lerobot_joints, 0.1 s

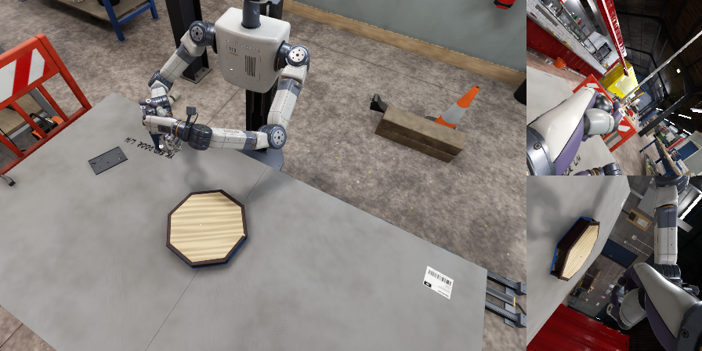R joints 28 38 -31 115 54 -33 -86, 614 -105 204, 97 13 -19, -13 99 0, 0, tips 18 39 106, 19 51 108, 7 45 63, -10 43 56, -22 41 51. L joints 59 4 -39 74 113 -48 28, 568 -161 396, -56 -83 5, -82 55 -16, 0, tips 37 -65 102, 20 -35 72, 6 -33 72, -9 -29 69, -21 -28 67. Torso joints 631. Base. Camera 1071 446 1048, -51 -17 -84, -38 92 5
{"right_j1.pos": 27.8, "right_j2.pos": 37.8, "right_j3.pos": -30.6, "right_j4.pos": 115.2, "right_j5.pos": 53.7, "right_j6.pos": -33.0, "right_j7.pos": -86.4, "right_grip.pos": 0, "right_thumb_x.pos": 17.7, "right_thumb_y.pos": 38.5, "right_thumb_z.pos": 105.8, "right_index_x.pos": 19.2, "right_index_y.pos": 51.2, "right_index_z.pos": 107.6, "right_middle_x.pos": 6.9, "right_middle_y.pos": 44.9, "right_middle_z.pos": 62.6, "right_ring_x.pos": -9.9, "right_ring_y.pos": 43.2, "right_ring_z.pos": 55.7, "right_little_x.pos": -21.7, "right_little_y.pos": 41.4, "right_little_z.pos": 50.8, "left_j1.pos": 59.4, "left_j2.pos": 4.0, "left_j3.pos": -38.6, "left_j4.pos": 74.4, "left_j5.pos": 112.9, "left_j6.pos": -47.8, "left_j7.pos": 27.6, "left_grip.pos": 0, "left_thumb_x.pos": 36.8, "left_thumb_y.pos": -65.4, "left_thumb_z.pos": 101.6, "left_index_x.pos": 19.6, "left_index_y.pos": -34.9, "left_index_z.pos": 72.1, "left_middle_x.pos": 5.6, "left_middle_y.pos": -33.3, "left_middle_z.pos": 71.8, "left_ring_x.pos": -8.6, "left_ring_y.pos": -29.3, "left_ring_z.pos": 69.0, "left_little_x.pos": -21.1, "left_little_y.pos": -27.9, "left_little_z.pos": 66.9, "t1.pos": 630.9, "forward.pos": 0.0, "left.pos": 0.0, "turn_left.pos": 0.0}

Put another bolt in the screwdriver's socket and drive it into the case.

{"right_j1.pos": 29.5, "right_j2.pos": 40.1, "right_j3.pos": -32.5, "right_j4.pos": 114.1, "right_j5.pos": 60.4, "right_j6.pos": -31.1, "right_j7.pos": -90.4, "right_grip.pos": 0, "right_thumb_x.pos": 17.6, "right_thumb_y.pos": 43.6, "right_thumb_z.pos": 102.8, "right_index_x.pos": 20.2, "right_index_y.pos": 47.4, "right_index_z.pos": 105.0, "right_middle_x.pos": 6.9, "right_middle_y.pos": 44.6, "right_middle_z.pos": 63.2, "right_ring_x.pos": -10.0, "right_ring_y.pos": 43.5, "right_ring_z.pos": 55.6, "right_little_x.pos": -21.3, "right_little_y.pos": 41.4, "right_little_z.pos": 50.7, "left_j1.pos": 59.4, "left_j2.pos": 4.1, "left_j3.pos": -38.7, "left_j4.pos": 74.7, "left_j5.pos": 112.8, "left_j6.pos": -47.7, "left_j7.pos": 27.9, "left_grip.pos": 0, "left_thumb_x.pos": 33.9, "left_thumb_y.pos": -72.7, "left_thumb_z.pos": 97.3, "left_index_x.pos": 22.4, "left_index_y.pos": -42.9, "left_index_z.pos": 54.2, "left_middle_x.pos": 5.5, "left_middle_y.pos": -44.4, "left_middle_z.pos": 54.9, "left_ring_x.pos": -9.8, "left_ring_y.pos": -41.4, "left_ring_z.pos": 54.1, "left_little_x.pos": -22.9, "left_little_y.pos": -40.8, "left_little_z.pos": 46.8, "t1.pos": 630.9, "forward.pos": 0.0, "left.pos": -0.1, "turn_left.pos": 0.0}
